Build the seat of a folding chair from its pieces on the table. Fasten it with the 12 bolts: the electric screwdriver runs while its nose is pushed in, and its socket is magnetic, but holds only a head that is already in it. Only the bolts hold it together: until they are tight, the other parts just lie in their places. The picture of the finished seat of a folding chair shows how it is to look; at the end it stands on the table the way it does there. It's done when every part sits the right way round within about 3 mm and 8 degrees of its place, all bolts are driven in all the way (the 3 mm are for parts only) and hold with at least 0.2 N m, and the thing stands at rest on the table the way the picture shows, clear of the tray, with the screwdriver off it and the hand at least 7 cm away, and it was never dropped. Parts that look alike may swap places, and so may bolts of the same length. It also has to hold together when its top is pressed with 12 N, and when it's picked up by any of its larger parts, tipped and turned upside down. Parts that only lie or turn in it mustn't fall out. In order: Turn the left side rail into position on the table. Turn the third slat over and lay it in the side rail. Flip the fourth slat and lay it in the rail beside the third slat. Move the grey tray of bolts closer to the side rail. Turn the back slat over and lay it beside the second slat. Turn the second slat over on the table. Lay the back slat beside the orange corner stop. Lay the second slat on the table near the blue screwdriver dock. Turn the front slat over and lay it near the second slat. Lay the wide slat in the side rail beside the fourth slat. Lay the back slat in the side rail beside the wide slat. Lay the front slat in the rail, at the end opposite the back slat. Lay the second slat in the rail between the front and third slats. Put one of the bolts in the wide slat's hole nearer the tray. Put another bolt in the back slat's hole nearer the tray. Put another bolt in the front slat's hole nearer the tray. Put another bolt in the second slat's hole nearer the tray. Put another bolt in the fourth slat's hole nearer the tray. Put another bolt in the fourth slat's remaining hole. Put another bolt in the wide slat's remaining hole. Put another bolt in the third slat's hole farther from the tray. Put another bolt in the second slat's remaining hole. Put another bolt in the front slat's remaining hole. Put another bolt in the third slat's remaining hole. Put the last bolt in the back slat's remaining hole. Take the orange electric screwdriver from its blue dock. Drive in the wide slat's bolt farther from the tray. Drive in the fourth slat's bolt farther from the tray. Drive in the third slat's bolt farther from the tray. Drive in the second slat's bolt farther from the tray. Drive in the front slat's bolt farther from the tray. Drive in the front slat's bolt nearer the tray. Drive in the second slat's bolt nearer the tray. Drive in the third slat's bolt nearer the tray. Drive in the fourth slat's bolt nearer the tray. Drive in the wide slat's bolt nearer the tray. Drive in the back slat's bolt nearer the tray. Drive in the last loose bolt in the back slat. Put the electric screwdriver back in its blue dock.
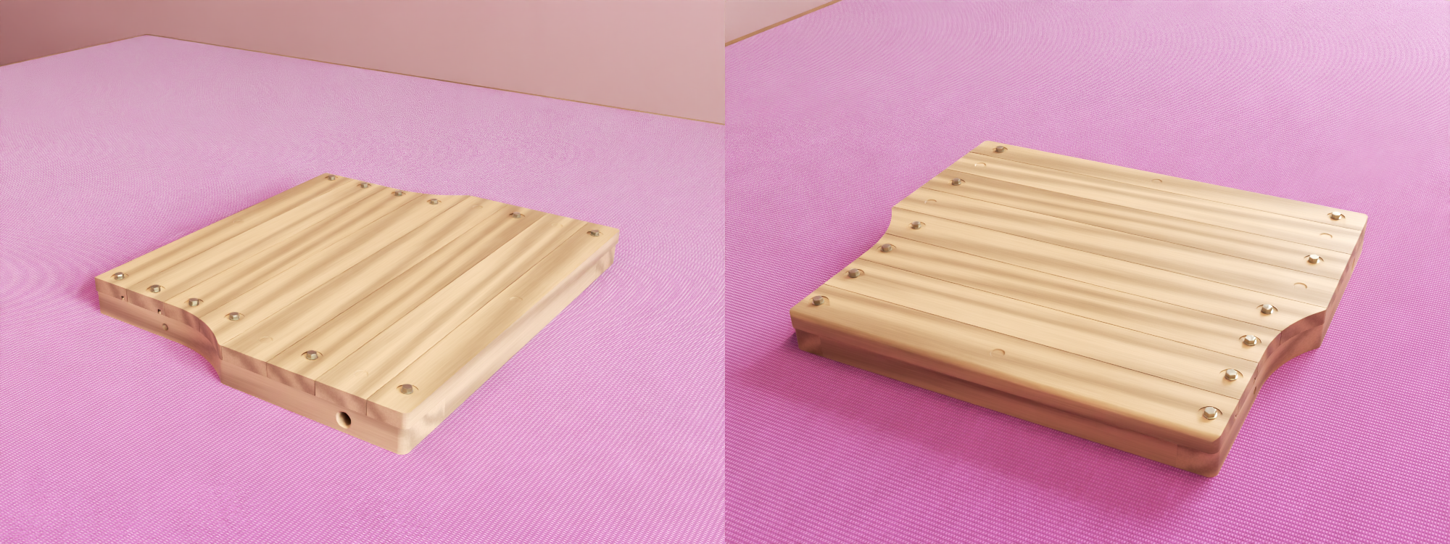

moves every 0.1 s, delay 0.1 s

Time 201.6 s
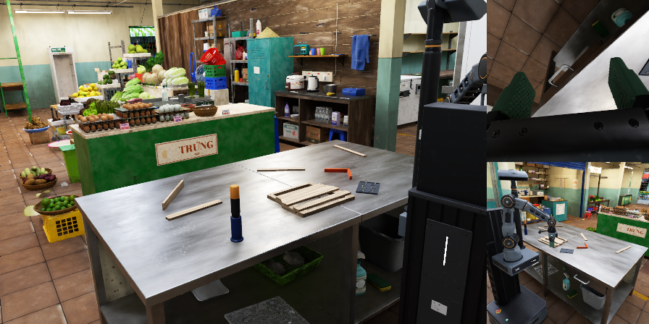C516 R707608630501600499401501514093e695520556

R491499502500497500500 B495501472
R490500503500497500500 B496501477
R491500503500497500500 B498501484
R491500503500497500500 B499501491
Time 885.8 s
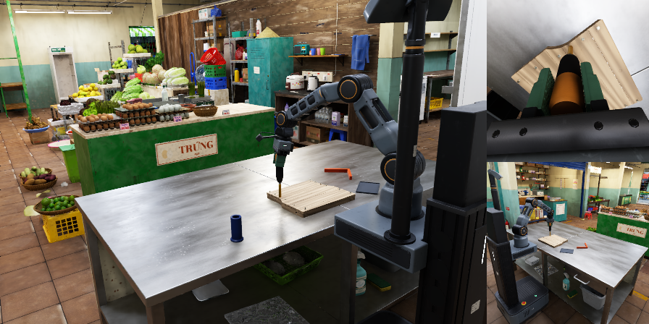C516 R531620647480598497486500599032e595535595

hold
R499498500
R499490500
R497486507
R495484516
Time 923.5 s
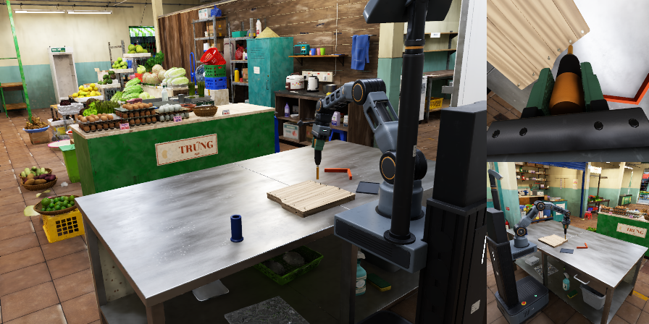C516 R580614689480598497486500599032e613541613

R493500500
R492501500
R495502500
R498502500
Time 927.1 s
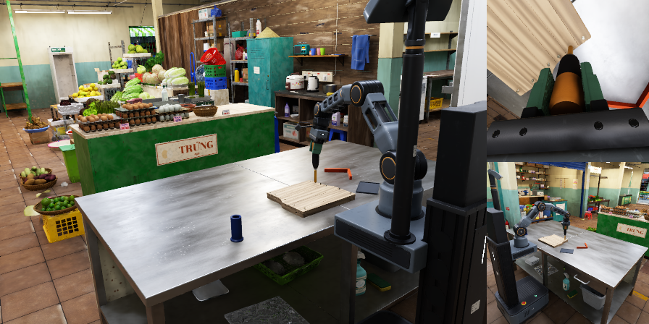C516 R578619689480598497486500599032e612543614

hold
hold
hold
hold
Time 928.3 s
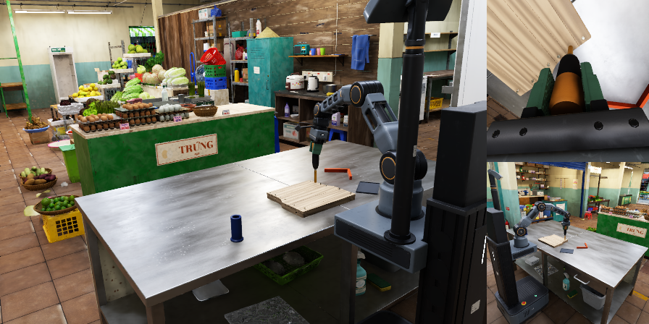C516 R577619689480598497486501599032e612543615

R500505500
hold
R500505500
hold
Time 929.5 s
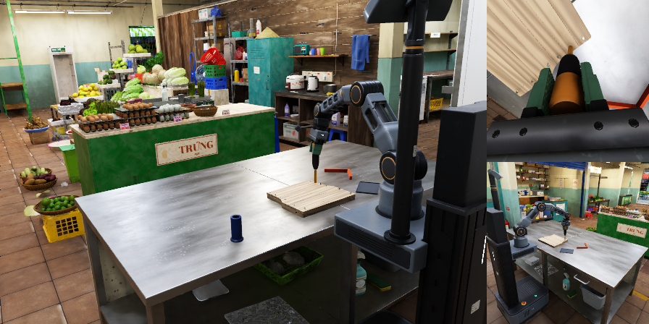C516 R578620689480598497486500599032e612543614

hold
hold
R499506500
hold
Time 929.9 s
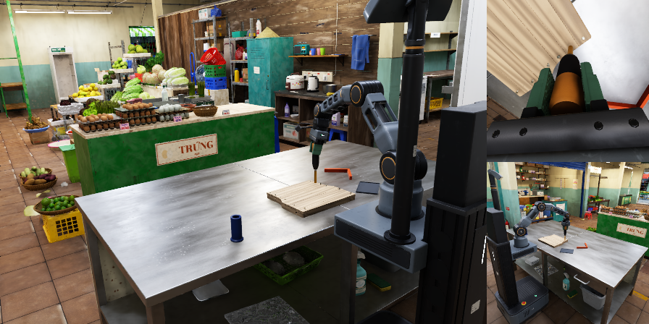C516 R578620689480598497486500599032e612543614

hold
hold
hold
hold
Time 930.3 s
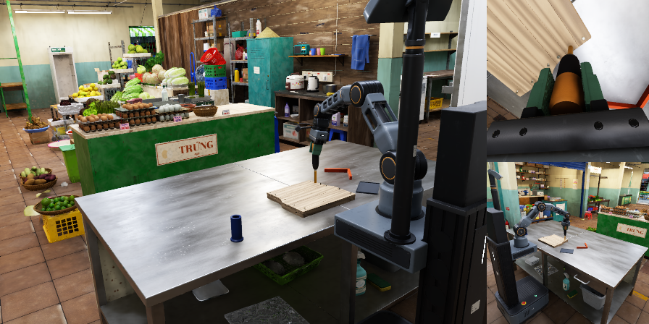C516 R577620689480598497486500599032e612543615

hold
hold
hold
hold
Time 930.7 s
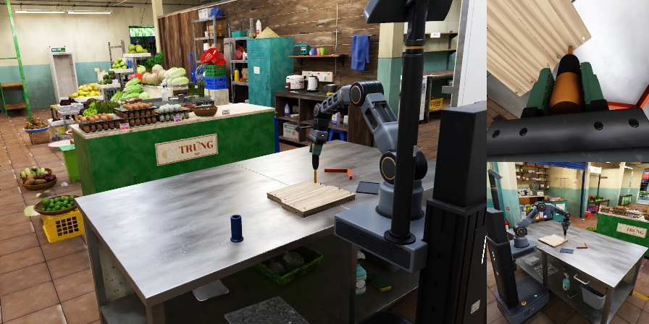C516 R577620689480598497486500599032e612543615

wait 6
R500501500
R500490500
R504483497
R513483487
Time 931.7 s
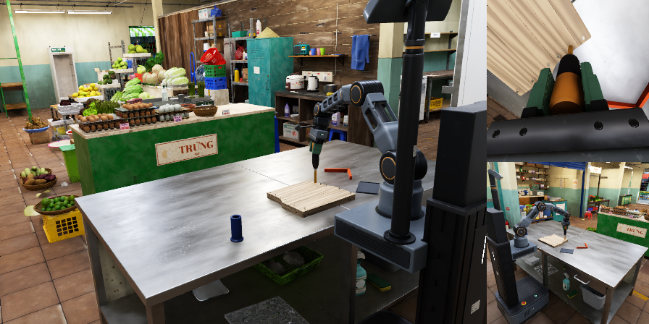C516 R577618689480598497486500599032e612543614

R519489481
R517497484
R510501490
R505501496
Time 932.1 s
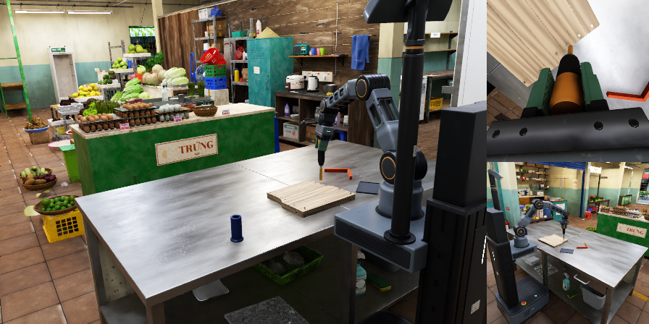C516 R584614683480598497486500599032e616536608

hold
R500499500
hold
hold
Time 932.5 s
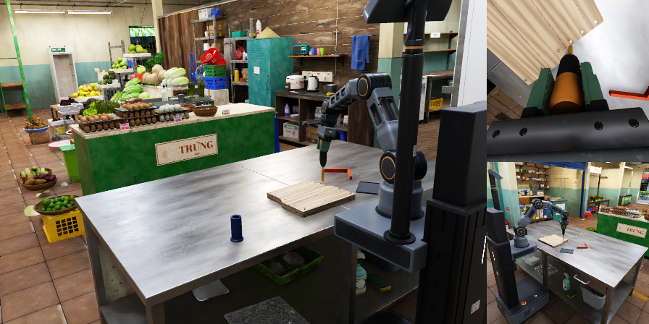C516 R585614682480598497486500599032e616536607

hold
hold
hold
hold
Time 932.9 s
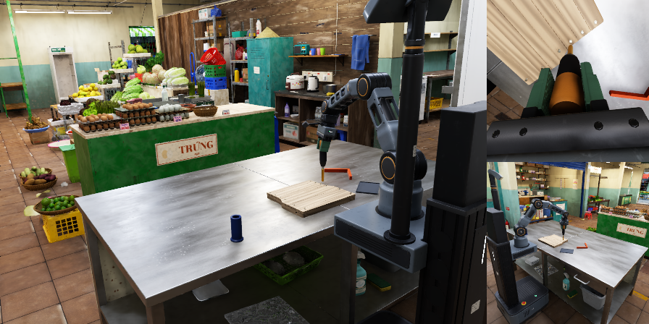C516 R585614682480598497486500599032e616536607

hold
hold
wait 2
R498499500
R493499501
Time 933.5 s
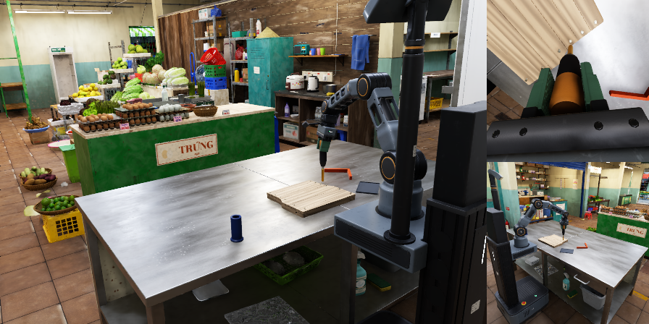C516 R585614682480598497486500599032e616536607

R492500501
R495502500
R498503500
R499504500
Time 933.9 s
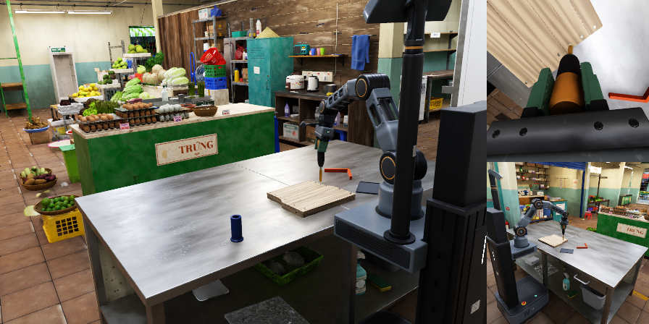C516 R582615682480598497486500599032e615536608

R500504500
R501504500
R501503500
R501504500
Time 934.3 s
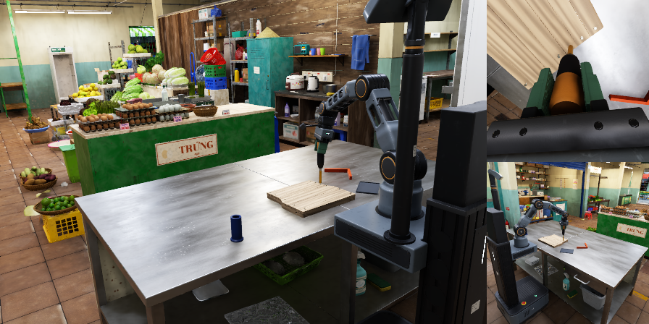C516 R582617682480598497486500599032e615537608

R500505499
R500506498
R500506498
R500507499
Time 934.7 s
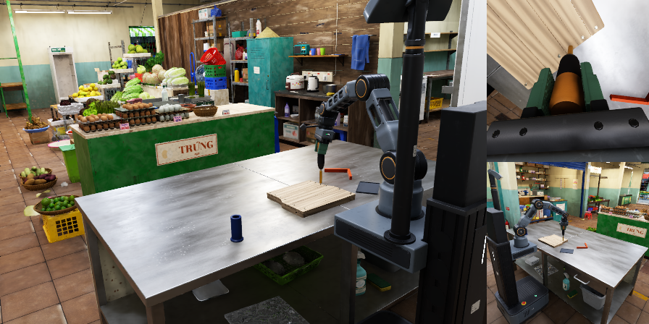C516 R582617682480598497486500599032e615537608

hold
hold
R500505500
hold
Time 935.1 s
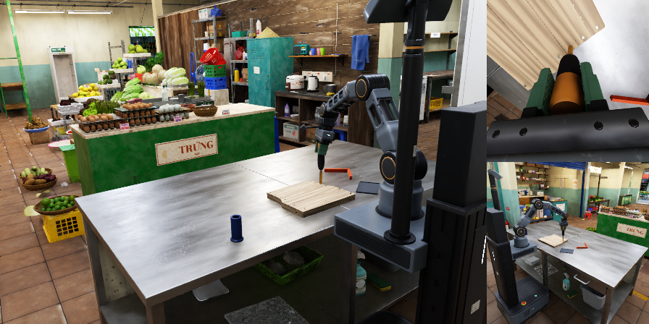C516 R583618682480598497486500599032e615537608

hold
hold
hold
R499505500
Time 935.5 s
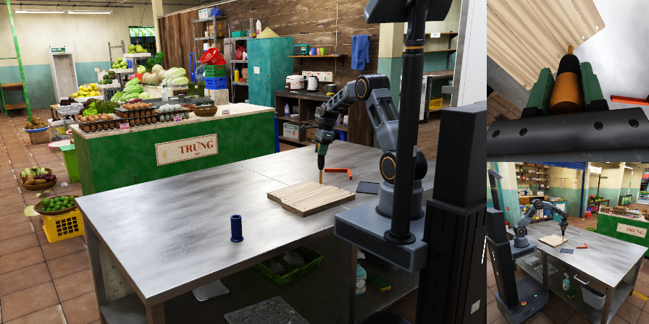C516 R583618682480598497486500599032e615537608

hold
hold
hold
hold
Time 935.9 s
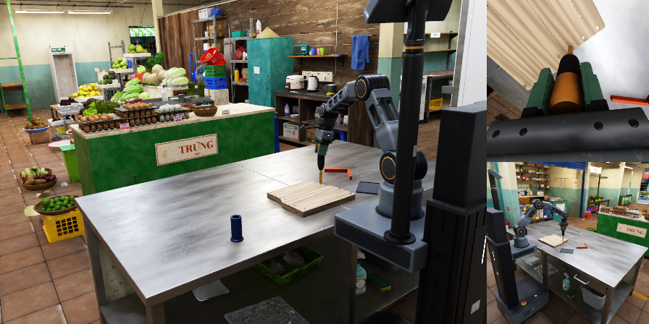C516 R582618682480598497486500599032e615537608

hold
hold
R500505500
hold
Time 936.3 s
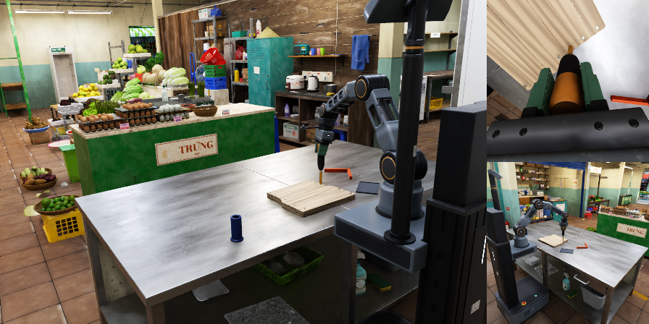C516 R582618682480598497486500599032e615537608

hold
R500505500
hold
hold
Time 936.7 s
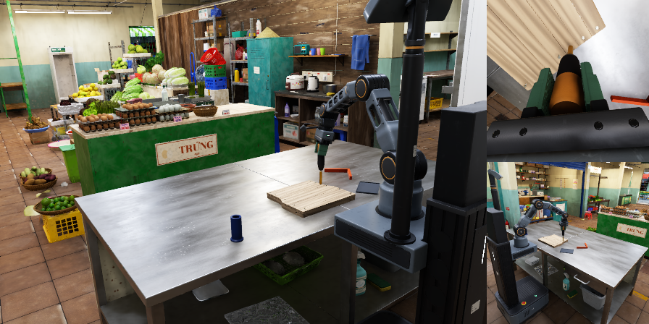C516 R583619682480598497486500599032e615537609

R499505500
hold
hold
R500505500
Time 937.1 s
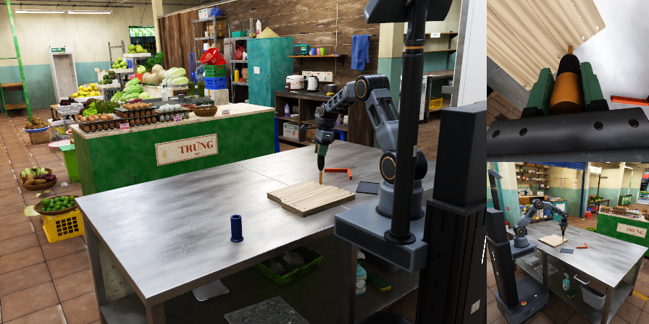C516 R582619682480598497486500599032e615537609

hold
hold
hold
hold
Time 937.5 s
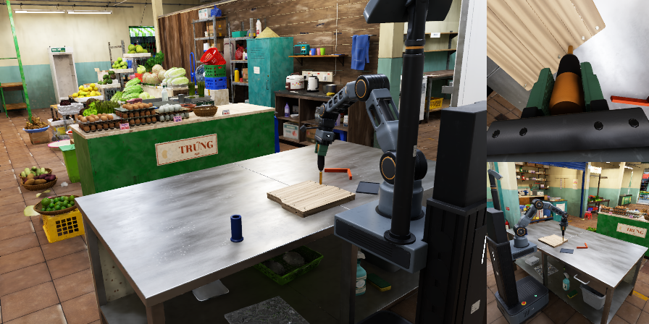C516 R582619682480598497486500599032e615537609

R500505500
hold
hold
hold
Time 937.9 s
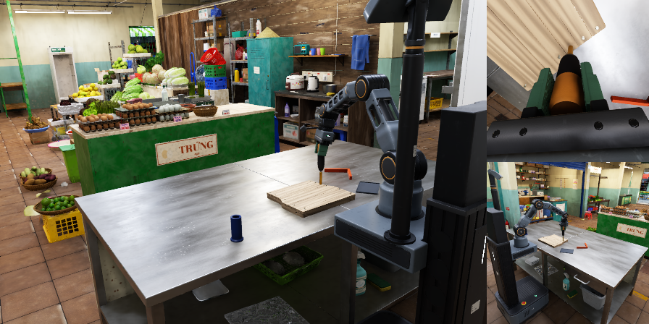C516 R583619682480598497486500599032e615537609

hold
hold
hold
hold
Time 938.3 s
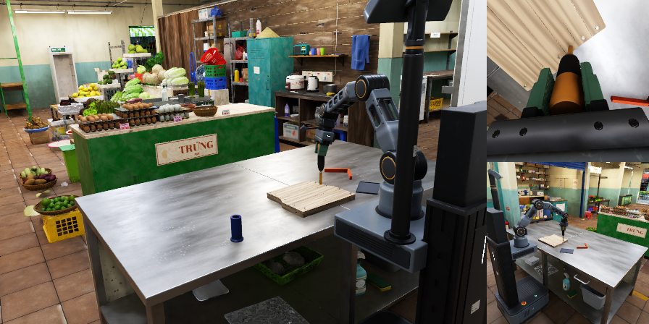C516 R583619682480598497486500599032e615537609

hold
R500505500
hold
hold
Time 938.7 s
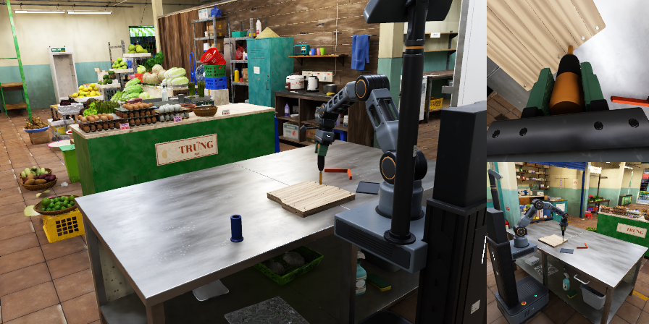C516 R583619682480598497486500599032e615537609

hold
hold
R500505500
hold
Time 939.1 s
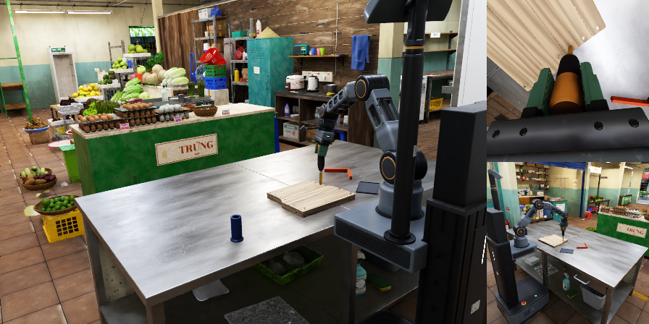C516 R583619682480598497486500599032e615537609

hold
R500505500
hold
hold
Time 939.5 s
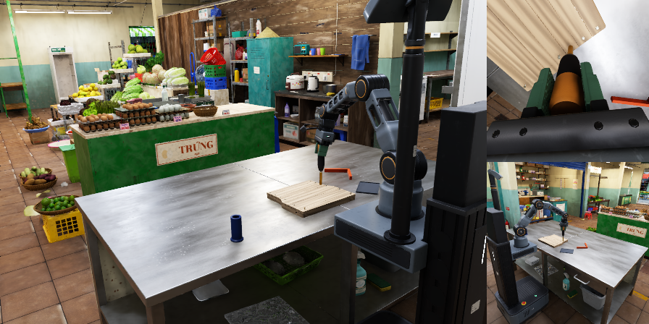C516 R583620682480598497486500599032e615537609

hold
R499505500
hold
hold
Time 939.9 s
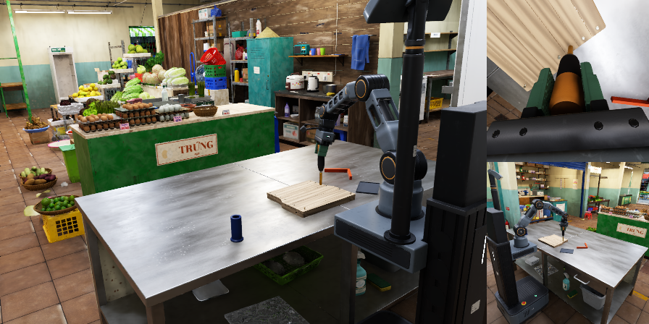C516 R583620682480598497486500599032e615537609

hold
hold
hold
hold
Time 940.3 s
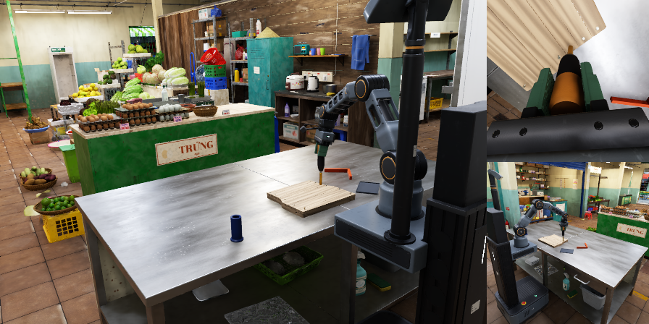C516 R582620682480598497485500599032e615537609

hold
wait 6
R500502500
R500493500
R502485498
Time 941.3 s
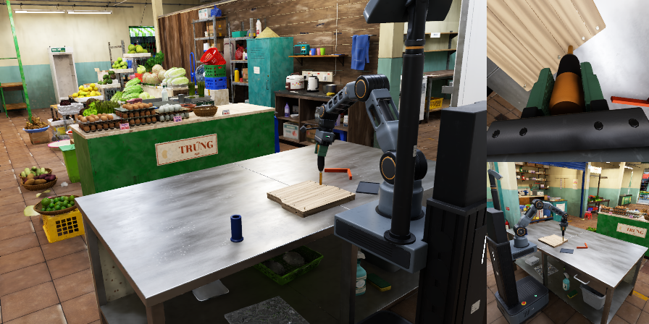C516 R582619682480598497486500599032e615537609

R511484489
R520487481
R518495483
R511500489
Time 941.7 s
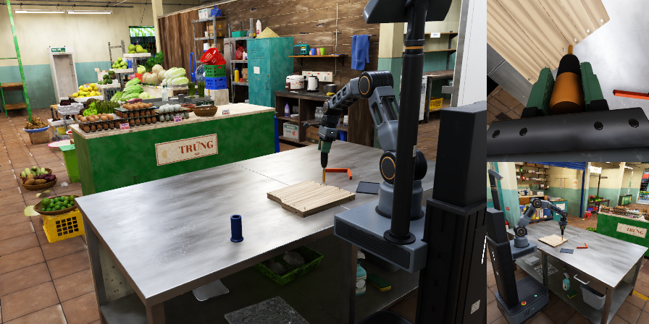C516 R587614677480598497486500599032e617533603

R505501495
hold
hold
hold
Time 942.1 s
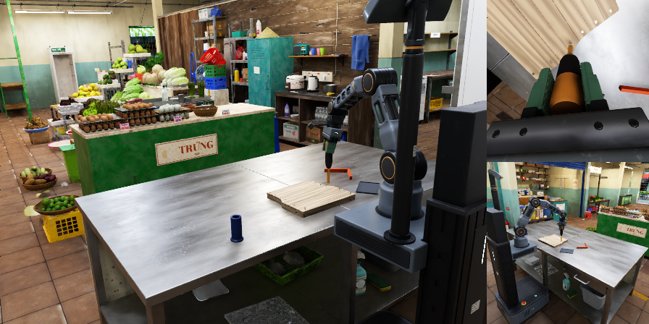C516 R590614675480598497486500599032e619531601

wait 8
R497499500
R494499501
R494500501
R496502500
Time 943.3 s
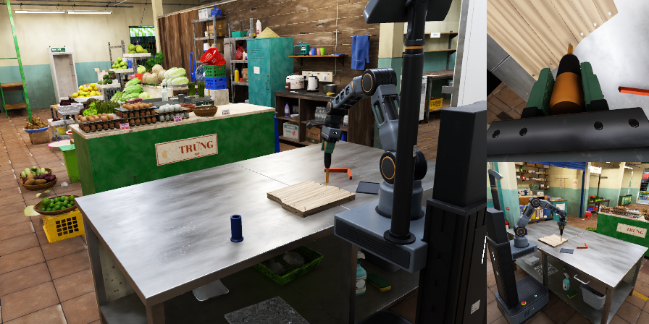C516 R588614675480598497486500599032e618531601

R498503499
R500504499
R501504500
R501504500
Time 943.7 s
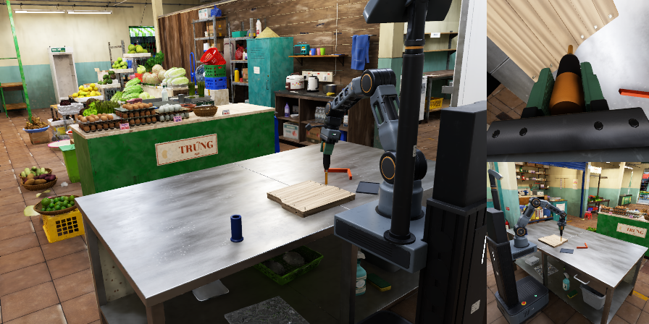C516 R588616675480598497486500599032e618532602

R500503500
R500504500
R499505500
R499506500
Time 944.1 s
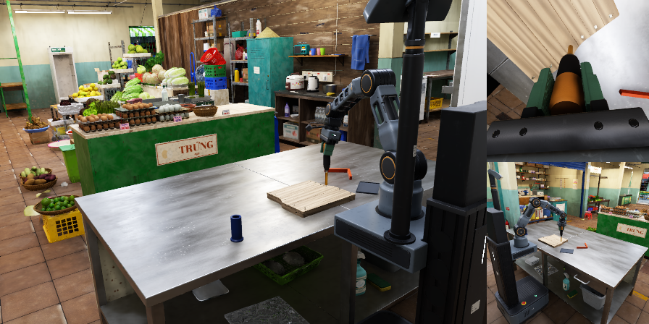C516 R588617675480598497486500599032e618532602

R499507499
R500506499
R500506500
R500505500
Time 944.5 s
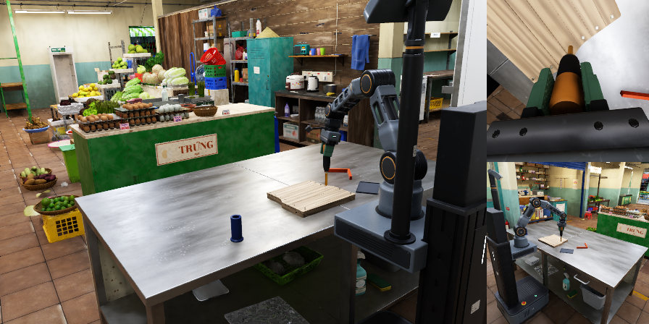C516 R587618674480598497486500599032e618532603

hold
hold
hold
hold
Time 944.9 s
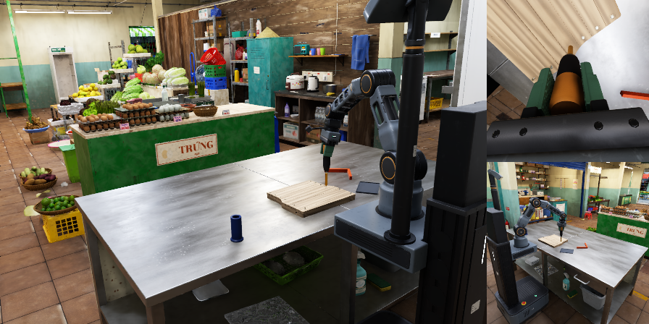C516 R588618674480598497486500599032e618532603

R500505500
hold
hold
hold
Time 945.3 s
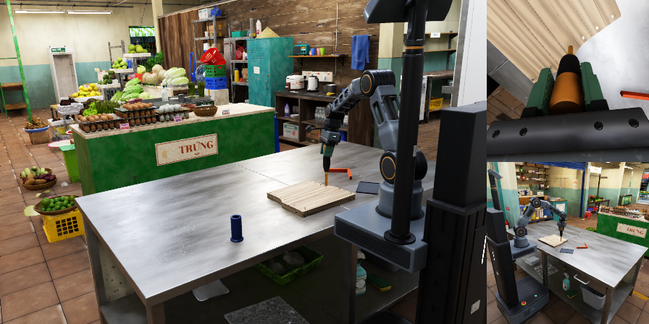C516 R588618674480598497486500599032e618532603

hold
hold
hold
hold
